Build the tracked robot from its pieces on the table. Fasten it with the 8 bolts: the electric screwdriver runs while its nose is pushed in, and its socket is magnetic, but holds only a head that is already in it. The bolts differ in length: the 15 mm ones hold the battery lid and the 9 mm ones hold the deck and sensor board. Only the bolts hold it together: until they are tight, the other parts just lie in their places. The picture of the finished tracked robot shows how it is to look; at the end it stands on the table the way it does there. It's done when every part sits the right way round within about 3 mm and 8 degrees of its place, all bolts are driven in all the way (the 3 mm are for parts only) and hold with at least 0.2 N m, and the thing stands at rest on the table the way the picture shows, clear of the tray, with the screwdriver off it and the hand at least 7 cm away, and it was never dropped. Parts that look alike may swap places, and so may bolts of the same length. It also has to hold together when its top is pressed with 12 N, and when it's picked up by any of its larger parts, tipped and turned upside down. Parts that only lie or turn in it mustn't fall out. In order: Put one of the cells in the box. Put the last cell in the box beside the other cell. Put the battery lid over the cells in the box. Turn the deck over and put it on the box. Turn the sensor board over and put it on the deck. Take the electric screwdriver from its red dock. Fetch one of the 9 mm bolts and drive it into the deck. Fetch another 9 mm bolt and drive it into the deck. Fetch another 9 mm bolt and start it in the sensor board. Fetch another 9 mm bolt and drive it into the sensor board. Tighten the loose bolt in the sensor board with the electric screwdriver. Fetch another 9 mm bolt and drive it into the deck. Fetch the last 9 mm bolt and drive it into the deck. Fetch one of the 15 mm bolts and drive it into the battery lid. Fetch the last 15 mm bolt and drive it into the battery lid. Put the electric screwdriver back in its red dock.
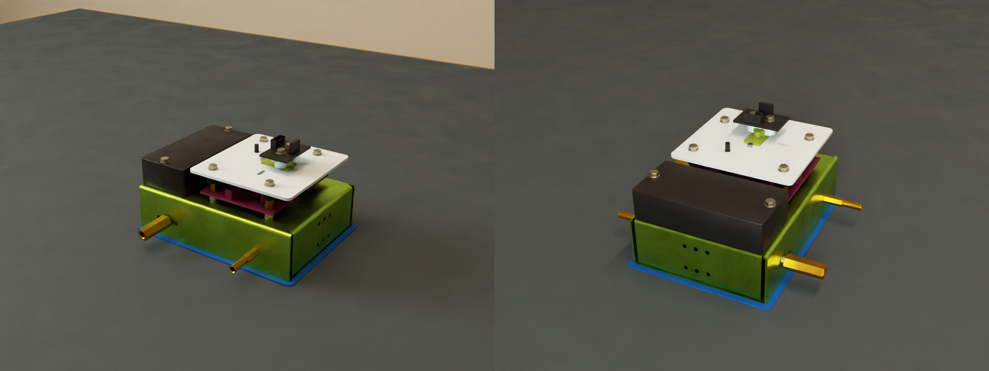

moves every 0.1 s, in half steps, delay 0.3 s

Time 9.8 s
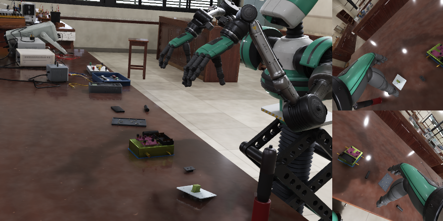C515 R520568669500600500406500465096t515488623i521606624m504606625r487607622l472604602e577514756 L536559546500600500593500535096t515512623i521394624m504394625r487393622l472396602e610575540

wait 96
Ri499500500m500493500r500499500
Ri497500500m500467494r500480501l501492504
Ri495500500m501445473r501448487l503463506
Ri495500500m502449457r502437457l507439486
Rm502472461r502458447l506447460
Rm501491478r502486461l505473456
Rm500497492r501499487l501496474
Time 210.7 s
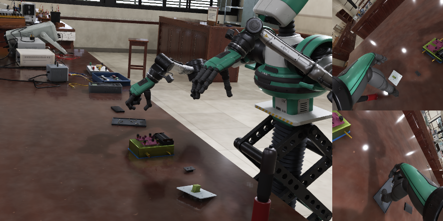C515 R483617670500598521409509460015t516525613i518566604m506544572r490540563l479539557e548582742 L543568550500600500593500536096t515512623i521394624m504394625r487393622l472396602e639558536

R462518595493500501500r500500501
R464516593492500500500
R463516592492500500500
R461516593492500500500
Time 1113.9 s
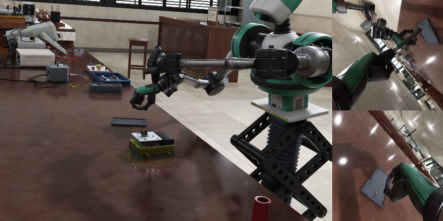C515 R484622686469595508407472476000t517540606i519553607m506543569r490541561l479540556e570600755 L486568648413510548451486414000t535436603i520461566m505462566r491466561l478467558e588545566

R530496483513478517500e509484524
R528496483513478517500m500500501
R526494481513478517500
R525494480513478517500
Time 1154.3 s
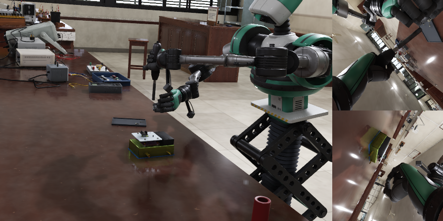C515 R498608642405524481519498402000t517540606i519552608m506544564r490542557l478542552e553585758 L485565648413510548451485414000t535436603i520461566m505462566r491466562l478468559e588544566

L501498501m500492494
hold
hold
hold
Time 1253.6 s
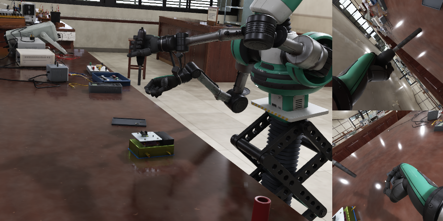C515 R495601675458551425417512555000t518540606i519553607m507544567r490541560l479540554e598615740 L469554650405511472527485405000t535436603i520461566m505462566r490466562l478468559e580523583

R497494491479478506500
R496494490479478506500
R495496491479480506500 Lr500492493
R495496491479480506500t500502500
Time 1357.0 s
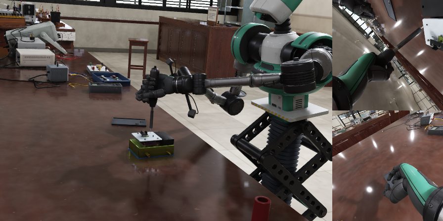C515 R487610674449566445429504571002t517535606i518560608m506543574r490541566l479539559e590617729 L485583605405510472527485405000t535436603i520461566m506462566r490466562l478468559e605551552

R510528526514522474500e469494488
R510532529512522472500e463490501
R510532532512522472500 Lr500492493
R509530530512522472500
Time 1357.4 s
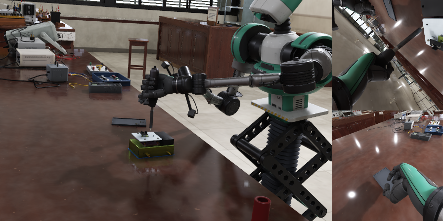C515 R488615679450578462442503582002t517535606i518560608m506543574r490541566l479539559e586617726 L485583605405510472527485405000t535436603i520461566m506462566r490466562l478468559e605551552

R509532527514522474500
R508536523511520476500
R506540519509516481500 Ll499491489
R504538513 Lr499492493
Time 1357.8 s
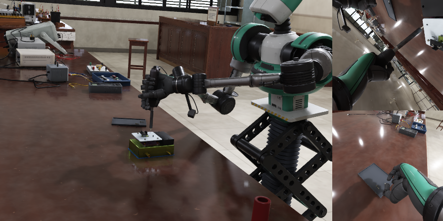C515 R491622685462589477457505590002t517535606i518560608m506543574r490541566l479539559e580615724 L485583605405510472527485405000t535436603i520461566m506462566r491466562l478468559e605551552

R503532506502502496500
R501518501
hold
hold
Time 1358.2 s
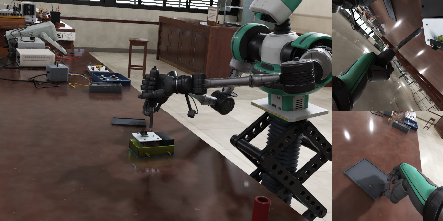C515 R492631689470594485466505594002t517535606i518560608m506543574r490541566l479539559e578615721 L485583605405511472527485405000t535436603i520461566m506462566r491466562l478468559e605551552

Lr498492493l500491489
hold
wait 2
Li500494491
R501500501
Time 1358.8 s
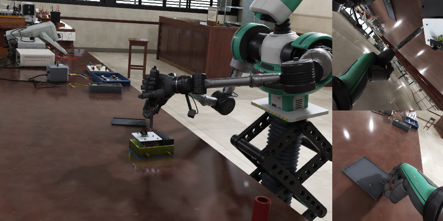C515 R492632689471594485466505594002t517535606i518560608m506543574r490541566l479539559e579615721 L485583605405510472527485405000t535436603i520461566m506462566r490466562l478468559e605551552

hold
hold
Lr499492492
hold
Lm499492494
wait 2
Li501494492
Lr500492493
hold
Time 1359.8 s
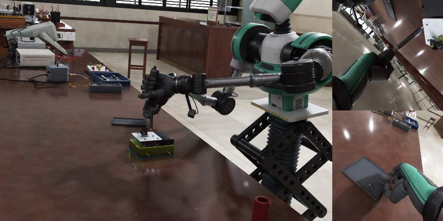C515 R492632689471594485466505594002t517535606i518560608m506543574r490541566l479539559e579615721 L485583605405510472527485405000t535436603i520461566m505462566r490466562l478468559e605551552

hold
hold
hold
Lm500492493
Lr499492493l500491488
Li500494492
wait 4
Lr498492493
hold
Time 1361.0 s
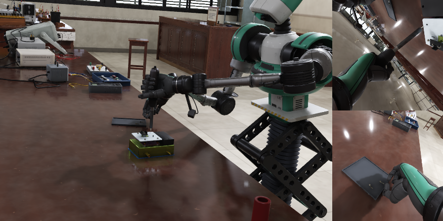C515 R492632689471594485466505594002t517535606i518560608m506543574r490541566l479539559e579615721 L485583605405510472527485405000t535436603i520461566m505462566r491466562l478468559e605551552

Lm500492494
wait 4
Lr499492493
hold
hold
hold
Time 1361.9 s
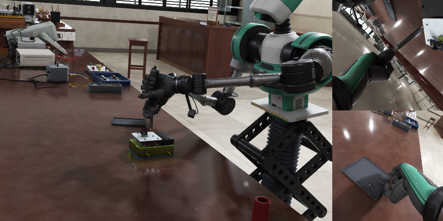C515 R492632689471594485466505594002t517535606i518560608m506543574r490541566l479539559e579615721 L485583605405510472527485405000t535436603i520461566m505462566r490466562l478468559e605551552

hold
hold
hold
hold
Lr500492493
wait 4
L500504500
L499508501r499492493
L499508501
L499504501
L501504501
L503504500
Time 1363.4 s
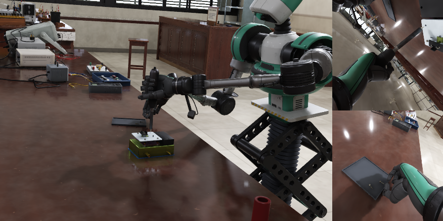C515 R492632689471594485466505594002t517535606i518560608m506543574r490541566l479539559e579615721 L484584605405511472527485405000t535436603i520461566m506462566r491466562l478468559e605552552

L501504499r498492493
L500498500
hold
hold
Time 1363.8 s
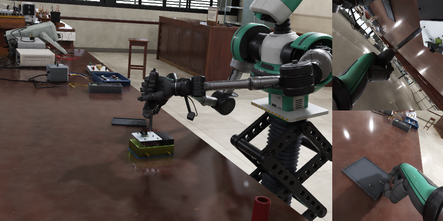C515 R492632689471594484466505594002t517535606i518560608m506543574r490541566l479539559e579615721 L484585605405510472527485405000t535436603i520461566m506462566r491466562l478468559e605553552

Ll500491489
hold
hold
hold
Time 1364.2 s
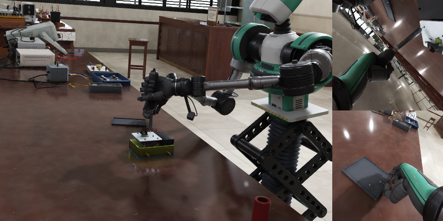C515 R492632689471594485466505594002t517535606i518560608m506543574r490541566l479539559e579615721 L484585605405511472527485405000t535436603i520461566m506462566r490466562l478468559e605552552

hold
Lr499492492
hold
hold
hold
hold
Lr500492493
hold
hold
hold
Lr499492493
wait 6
Lr498492493
hold
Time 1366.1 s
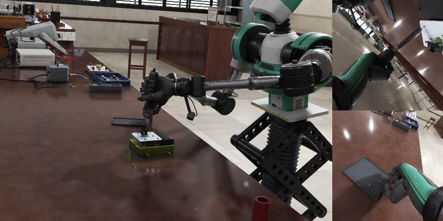C515 R492632689471594485466505594002t517535606i518560608m506543574r490541566l479539559e579615721 L484585605405510472527485405000t535436603i520461566m506462566r491466562l478468559e605553552

L501498499
hold
L503500497
L502500496
L500500497
L501500499r499492493
L503500500
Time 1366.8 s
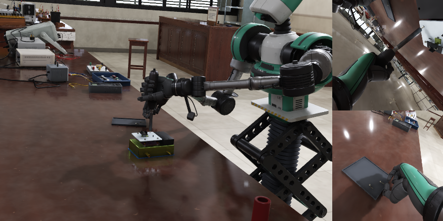C515 R492632689471594485466505594002t517535606i518560608m506543574r490541566l479539559e579615721 L484586605405511472527485405000t535436603i520461566m506462566r490466562l478468559e605553552

L503500503
L501500504m500493493
hold
L500500503
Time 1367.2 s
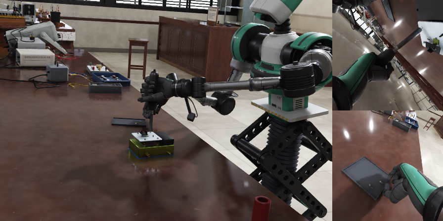C515 R492632689471594485466505594002t517535606i518560608m506543574r490541566l479539559e579615721 L485586604405511472527485405000t535436603i520461566m506462566r490466562l478468559e606553552

L499502501
Lr500492493
L499502499
hold
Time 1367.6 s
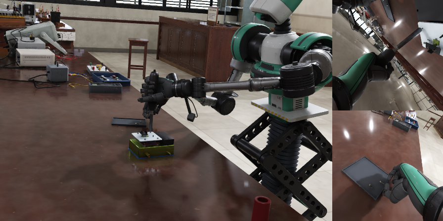C515 R492632689471594485466505594002t517535606i518560608m506543574r490541566l479539559e579615721 L484587605405510472527485405000t535436603i520461566m506462566r490466562l478468559e605554552

L500500497
L501500499500502500500m499492494
hold
hold
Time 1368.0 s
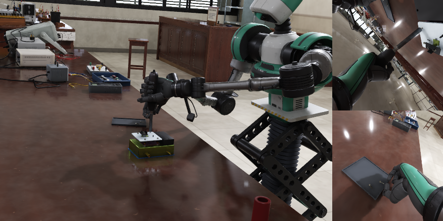C515 R492632689471594484466505594002t517535606i518560608m506543574r490541566l479539559e579615721 L484587605405511472527485405000t535436603i520461566m506462566r491466562l478468559e605553553

L501498501r499492492
hold
hold
hold
Lm500492494e511542500
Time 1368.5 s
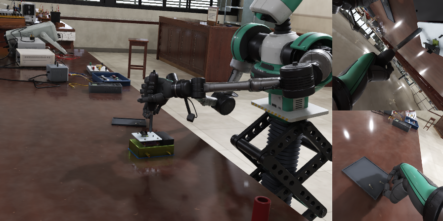C515 R492632689471594485466505594002t517535606i518560608m506543574r490541566l479539559e579615721 L484587605404511473526485405000t535436603i520461566m505462566r491466562l478468559e605554552

Li500493493r498492493
hold
hold
hold
hold
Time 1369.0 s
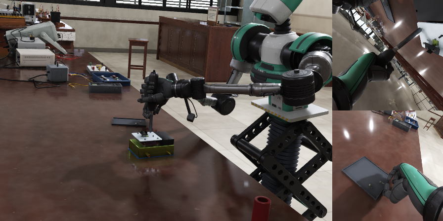C515 R492632689471594485466505594002t517535606i518560608m506543574r490541566l479539559e579615721 L484587605404511473526485405000t535435603i520461566m505462566r490466562l478468559e607559552

hold
hold
Li501494492
Lr499492492
hold
Ll499491489
hold
Lr500492493
Li500494492m500493493
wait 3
Ll500491488
hold
hold
Lr499492492
hold
hold
Lm500492494
Lr498492493
hold
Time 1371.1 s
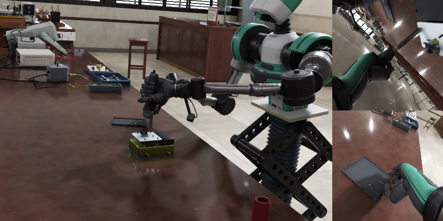C515 R492632689471594485466505594002t517535606i518560608m506543574r490541566l479539559e579615721 L484587605404511473526485405000t535436603i520461566m506462566r491466562l478468559e607559552

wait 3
Lr499492493
L500502500
L500504500
L500508500
hold
L500508500
hold
L500508500
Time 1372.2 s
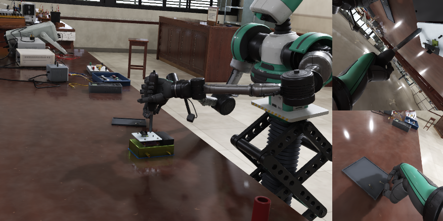C515 R492632689471594484466505594002t517535606i518560608m506543574r490541566l479539559e579615721 L484587605404511473526485405000t535436603i520461566m506462566r490466562l478468559e607559553

Lr500492493
L500508500
hold
L500508500
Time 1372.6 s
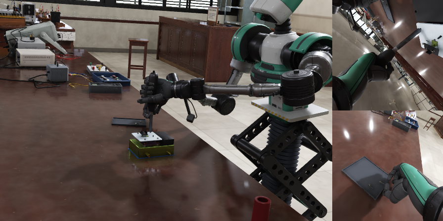C515 R492632689471594484466505594002t517535606i518560608m506543574r490541566l479539559e579615721 L484588605405512473526485404000t535436603i520461566m506462566r490466562l478468559e606560553

Li501494491
hold
L500508500
Lr499492493l501490489
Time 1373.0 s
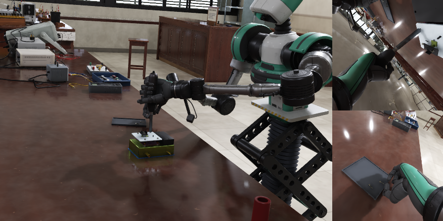C515 R492632689471594484466505594002t517535606i518560608m506543574r490541566l479539559e579615721 L484588605405512473526485404000t535436603i520461566m506462566r491466562l478468559e606560553

hold
Li500494492
hold
L501508501
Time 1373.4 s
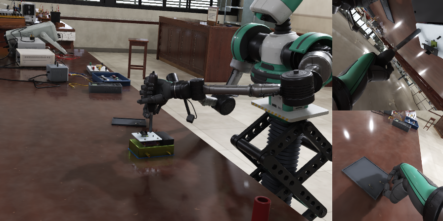C515 R492632689471594484466505594002t517535606i518560608m506543574r490541566l479539559e579615721 L484588605405512473526485404000t535436603i521461566m506462566r491466562l478468559e606560553

Ll499491488
L500508500
L500508500
hold
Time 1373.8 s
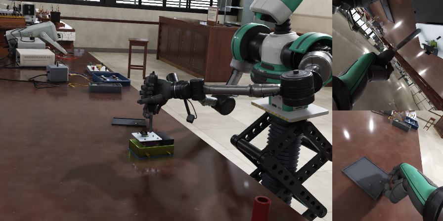C515 R492632689471594484466505594002t517535606i518560608m506543574r490541566l479539559e579615721 L484588605405512473526485405000t535436603i520461566m506462566r491466562l478467559e606560553

Lm499492494r498492493
L500508500
hold
L500510500
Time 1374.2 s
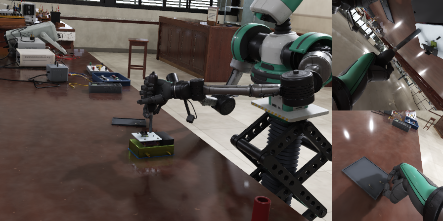C515 R492632689471594484466505594002t517535606i518560608m506543574r490541566l479539559e579615721 L484588605405512473526485404000t535436603i520461566m505462566r491466562l478468559e606560553

hold
Lr499492493
hold
Lm500492494
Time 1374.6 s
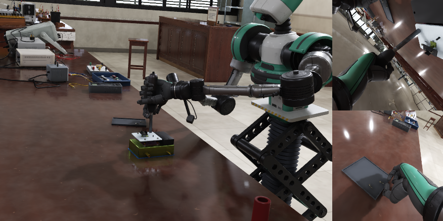C515 R492632689471594484466505594002t517535606i518560608m506543574r490541566l479539559e579615721 L484589605405512473526485404000t535436603i520461566m505462566r490466562l478468559e606560553

hold
Lr500492493
L501508499
L501510499
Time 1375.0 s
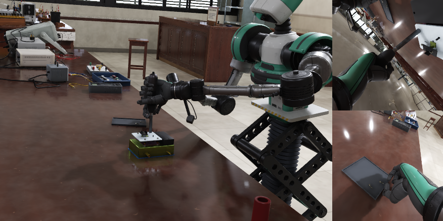C515 R492632689471594484466505594002t517535606i518560608m506543574r490541566l479539559e579615721 L484589605405512473525485404000t535436603i520461566m505462566r490466562l478468559e606560553

hold
Lm500492494
L500508500
Ll500490489
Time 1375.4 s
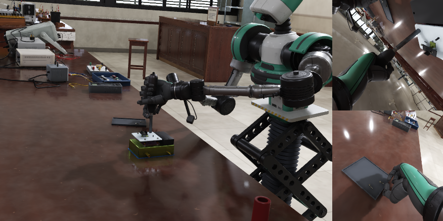C515 R492632689471594484466505594002t517535606i518560608m506543574r490541566l479539559e579615721 L484589605405512472526485405000t535436603i520461566m505462566r491466562l478468559e606561553

Lr499492493
hold
hold
hold
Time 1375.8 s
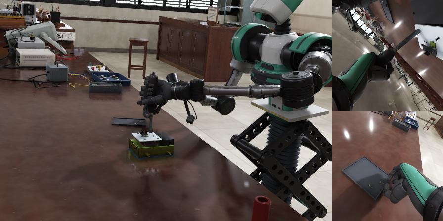C515 R492632689471594484466505594002t517535606i518560608m506543574r490541566l479539559e579615721 L484589605405512473526485404000t535436603i520461566m505462566r491466562l478468559e606560553

hold
Le514554509
hold
L503502500
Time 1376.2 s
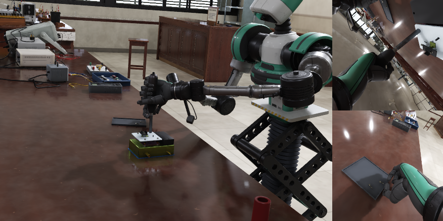C515 R492632689471594484466505594002t517535606i518560608m506543574r490541566l479539559e579615721 L484589605405512473526485404000t535436603i520461566m505462566r491466562l478468559e606560553

L504494502
L504488502
L504482502
L504474502
